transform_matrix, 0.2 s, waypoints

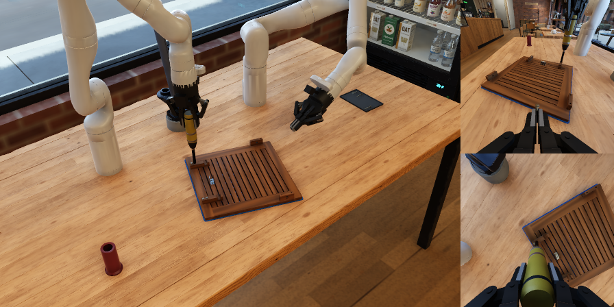R 265 -113 961, 0 2 -100, 80 61 1, 33. L 400 227 865, -3 -87 -49, -100 1 4, 2. Camera 1337 -752 1770, -64 47 -61, 62 79 -4
right matrix: -0.606 0.795 0.004 0.265 0.795 0.606 0.019 -0.113 0.013 0.015 -1.000 0.961; gripper: 0.033
left matrix: 0.031 -0.999 -0.026 0.400 -0.486 0.008 -0.874 0.227 0.873 0.040 -0.485 0.865; gripper: 0.002

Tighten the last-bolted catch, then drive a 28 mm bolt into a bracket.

right matrix: -0.607 0.795 0.004 0.265 0.795 0.606 0.022 -0.113 0.016 0.016 -1.000 0.956; gripper: 0.023
left gripper: 0.000
